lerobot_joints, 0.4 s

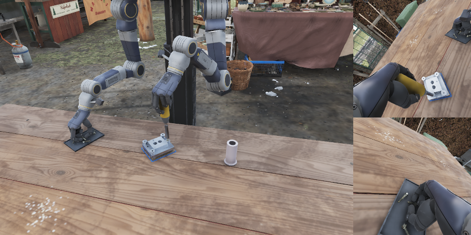R joints 31 1 -17 89 -1 -52 17, 482 -297 -2, 8 14 -99, 88 -47 0, 2, tips 18 35 106, 18 60 107, 6 43 73, -10 40 66, -21 39 59. L joints 17 24 -34 111 19 -95 -3, 462 85 196, -2 3 -100, -87 50 3, 25, tips 14 -25 125, 22 -65 125, 5 -64 123, -10 -43 56, -21 -42 51. Torso joints 621. Base. Camera 1216 359 662, -81 -24 -54, -26 96 -4
{"right_j1.pos": 31.4, "right_j2.pos": 1.5, "right_j3.pos": -16.6, "right_j4.pos": 88.6, "right_j5.pos": -0.8, "right_j6.pos": -51.9, "right_j7.pos": 16.8, "right_grip.pos": 2, "right_thumb_x.pos": 18.0, "right_thumb_y.pos": 34.8, "right_thumb_z.pos": 105.8, "right_index_x.pos": 18.1, "right_index_y.pos": 60.3, "right_index_z.pos": 107.4, "right_middle_x.pos": 6.3, "right_middle_y.pos": 43.1, "right_middle_z.pos": 73.4, "right_ring_x.pos": -9.9, "right_ring_y.pos": 40.0, "right_ring_z.pos": 66.0, "right_little_x.pos": -21.3, "right_little_y.pos": 38.7, "right_little_z.pos": 59.3, "left_j1.pos": 16.8, "left_j2.pos": 24.3, "left_j3.pos": -34.3, "left_j4.pos": 110.8, "left_j5.pos": 19.1, "left_j6.pos": -94.9, "left_j7.pos": -3.0, "left_grip.pos": 26, "left_thumb_x.pos": 14.5, "left_thumb_y.pos": -24.6, "left_thumb_z.pos": 124.9, "left_index_x.pos": 21.9, "left_index_y.pos": -64.7, "left_index_z.pos": 124.7, "left_middle_x.pos": 5.3, "left_middle_y.pos": -63.8, "left_middle_z.pos": 123.4, "left_ring_x.pos": -10.5, "left_ring_y.pos": -43.4, "left_ring_z.pos": 56.0, "left_little_x.pos": -21.3, "left_little_y.pos": -42.0, "left_little_z.pos": 50.9, "t1.pos": 620.6, "forward.pos": 0.0, "left.pos": 0.0, "turn_left.pos": 0.0}

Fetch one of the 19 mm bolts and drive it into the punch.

{"right_j1.pos": 31.4, "right_j2.pos": 1.3, "right_j3.pos": -16.5, "right_j4.pos": 88.5, "right_j5.pos": -0.8, "right_j6.pos": -51.6, "right_j7.pos": 16.7, "right_grip.pos": 0, "right_thumb_x.pos": 18.2, "right_thumb_y.pos": 39.9, "right_thumb_z.pos": 103.2, "right_index_x.pos": 19.0, "right_index_y.pos": 54.5, "right_index_z.pos": 104.6, "right_middle_x.pos": 6.3, "right_middle_y.pos": 43.0, "right_middle_z.pos": 68.2, "right_ring_x.pos": -9.9, "right_ring_y.pos": 40.4, "right_ring_z.pos": 60.8, "right_little_x.pos": -20.3, "right_little_y.pos": 39.6, "right_little_z.pos": 55.3, "left_j1.pos": 16.7, "left_j2.pos": 24.5, "left_j3.pos": -34.3, "left_j4.pos": 110.9, "left_j5.pos": 19.2, "left_j6.pos": -95.1, "left_j7.pos": -2.8, "left_grip.pos": 10, "left_thumb_x.pos": 17.5, "left_thumb_y.pos": -51.1, "left_thumb_z.pos": 116.9, "left_index_x.pos": 20.7, "left_index_y.pos": -50.6, "left_index_z.pos": 119.8, "left_middle_x.pos": 5.3, "left_middle_y.pos": -53.7, "left_middle_z.pos": 119.2, "left_ring_x.pos": -10.8, "left_ring_y.pos": -42.7, "left_ring_z.pos": 55.7, "left_little_x.pos": -21.2, "left_little_y.pos": -42.0, "left_little_z.pos": 50.9, "t1.pos": 620.7, "forward.pos": 0.0, "left.pos": 0.0, "turn_left.pos": 0.0}
